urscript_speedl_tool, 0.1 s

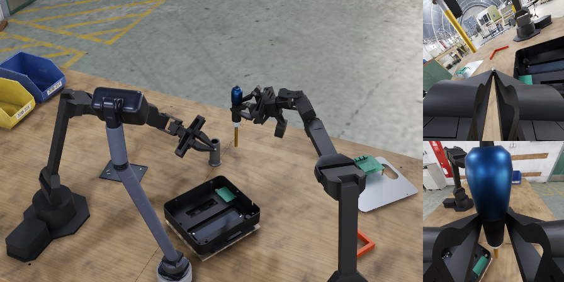R 58 937 1318, -89 33 32, 34 0 94, 29. L -13 1112 1334, 84 20 -50, -53 50 -69, 2. Camera 1282, -1 63 78, 100 2 0

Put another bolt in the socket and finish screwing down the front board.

speedl(in_tool([0.000, 0.000, 0.000, 0.00, 0.00, 0.00]), a=5) # right
rq_move(161) # right
speedl(in_tool([-0.037, -0.027, 0.116, 0.37, 0.28, -1.27]), a=5) # left
rq_move(255) # left
